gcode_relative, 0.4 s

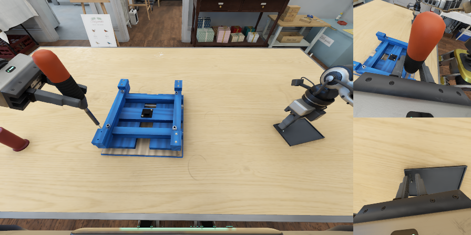R 414 -412 27, -4 10 -99, 35 -93 -11, 18. L 352 232 234, 7 -88 -48, -100 -8 0, 36. Base. Head 0 52. Camera 115 0 453, 61 0 -79, 0 -100 0

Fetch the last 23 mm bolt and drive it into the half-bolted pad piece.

T1 G91 G1 X-0.1 Y0.2 Z-9.0 A0.0 B0.0 C0.5 S18.1
T2 G91 G1 X-6.2 Y1.3 Z-4.3 A0.0 B0.0 C0.0 S26.2
